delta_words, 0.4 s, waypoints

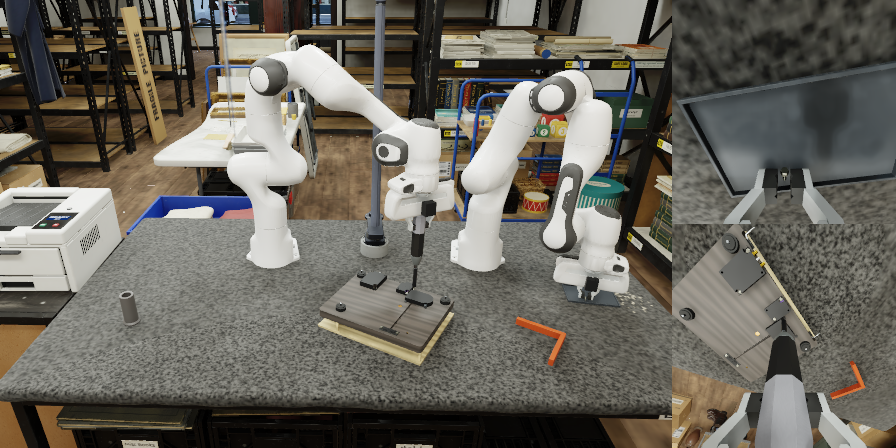R 228 597 1226, 1 100 -4, 92 0 40, 32. L 766 860 1275, 1 100 0, 93 -1 -36, 10. Camera 879, 0 44 90, 100 0 0

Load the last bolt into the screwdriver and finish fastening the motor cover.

R left 1 down 5 tipaway 0 close 10 L right 1 down 3 away 1 tipaway 0
